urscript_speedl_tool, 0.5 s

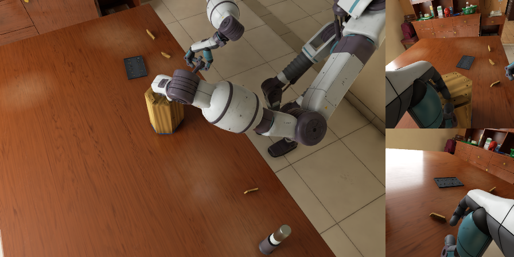R 24 966 986, -16 94 -30, -91 -2 41, 12, tips 24 35 133, 26 80 136, 9 55 92. L -70 811 686, 20 93 29, 87 -3 -49, 2, tips 25 -43 133, 27 -74 135, 8 -55 79. Base. Camera 1008, 0 83 55, 100 -1 0

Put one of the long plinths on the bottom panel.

speedl(in_tool([0.000, 0.000, 0.000, 0.00, 0.00, 0.00]), a=5) # right
rq_move(230) # right
set_thumb([0.000, 0.000, 0.000]) # right
set_index([0.000, 0.000, 0.000]) # right
set_middle([0.000, 0.000, 0.000]) # right
speedl(in_tool([-0.004, 0.001, 0.000, 0.00, 0.00, 0.00]), a=5) # left
rq_move(255) # left
set_thumb([0.000, 0.000, 0.000]) # left
set_index([0.000, 0.000, 0.000]) # left
set_middle([0.000, 0.000, 0.000]) # left
set_base([0.000, 0.000, 0.000])
